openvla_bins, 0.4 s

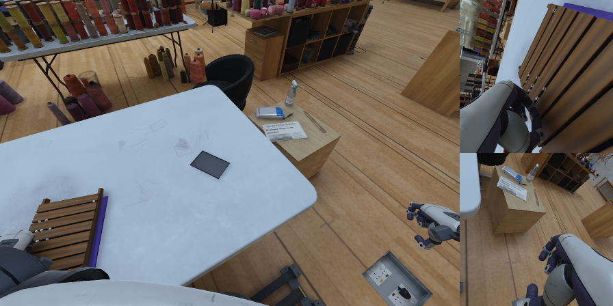R 516 216 546, 0 65 76, 21 -74 64, 26, tips 16 18 107, 16 76 107, 6 44 75, -10 40 66, -21 39 59. L -616 308 584, -42 67 61, 24 74 -63, 0, tips 18 -40 106, 19 -52 107, 7 -44 67, -10 -41 59, -22 -41 53. Base. Head 12 49. Camera 685, 0 -65 -76

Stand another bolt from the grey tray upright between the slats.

128 128 128 128 128 128 70 128 128 128 128 128 128 128 128 128 128 128 128 128 128 128 128 130 129 128 128 128 0 128 128 128 128 128 128 128 128 128 128 128 128 128 128 128 128 128 128 128 128
